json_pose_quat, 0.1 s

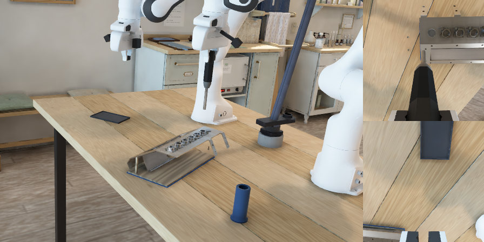R 455 -419 289, 1 0 -100, -84 -54 -1, 9. L 339 -21 359, 0 -2 -100, 91 41 0, 28. Camera 1229 1119 595, -54 -78 -31, -83 55 8
{"right": {"position": [0.455, -0.419, 0.289], "rotation": [0.002, -0.877, 0.480, -0.006], "gripper": 0.009}, "left": {"position": [0.339, -0.021, 0.359], "rotation": [0.007, 0.545, 0.838, -0.006], "gripper": 0.028}}

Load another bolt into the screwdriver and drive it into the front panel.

{"right": {"position": [0.438, -0.367, 0.289], "rotation": [0.002, -0.875, 0.484, 0.000], "gripper": 0.010}, "left": {"position": [0.371, 0.027, 0.372], "rotation": [0.005, 0.543, 0.840, -0.002], "gripper": 0.000}}
